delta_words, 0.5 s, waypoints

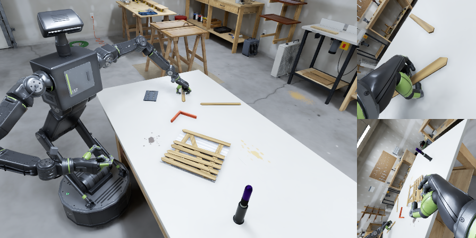R -270 694 710, 52 0 86, 84 21 -51, 25, tips 16 19 106, 16 75 107, 6 44 74, -10 40 66, -22 40 59. L 74 936 1611, -1 100 4, -100 -1 -1, 23, tips 16 -21 106, 16 -73 108, 6 -44 74, -10 -41 66, -21 -40 59. Base. Camera 942, 2 59 81, 100 -4 0

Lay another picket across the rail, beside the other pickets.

R right 0 tipaway 0 close 1t500500500i499500500m500500500r500500500l500500500 L right 1 down 1 away 13 tipnear 3 open 1t500500500i500500500m500500500r500500500l500500500 B500500500
